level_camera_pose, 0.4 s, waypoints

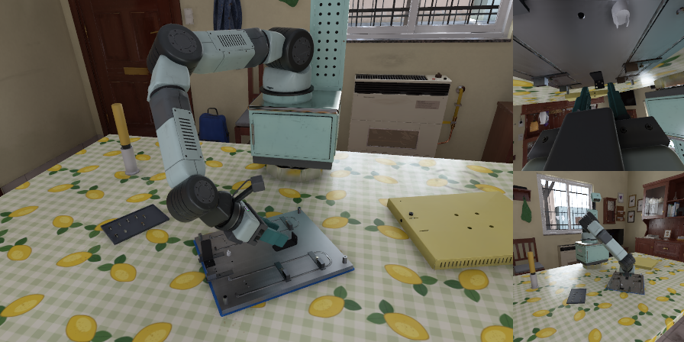R 26 470 592, 70 64 32, -42 1 91, 33. Camera 1282, -2 46 89, 100 4 0
R507618398570564532458501591033

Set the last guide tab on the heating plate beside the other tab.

R507623398570564532458501591033
